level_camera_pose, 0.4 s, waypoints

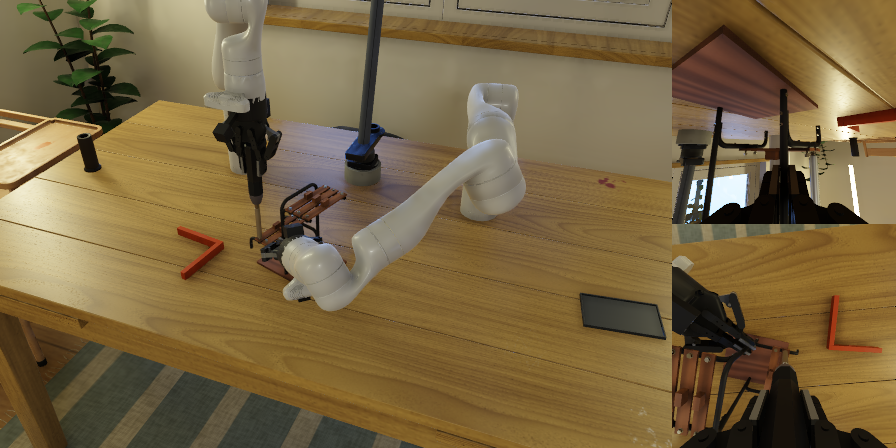R -171 561 1037, 0 100 -2, -89 1 45, 30. L -110 718 977, -30 42 86, -95 0 -32, 6. Camera 814, 0 57 82, 100 1 0
R457640509500600498411501545030 L473680494470542586405500468006

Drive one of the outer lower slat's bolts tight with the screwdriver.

R457640509500600500411500545020 L473681494471542586405501467000
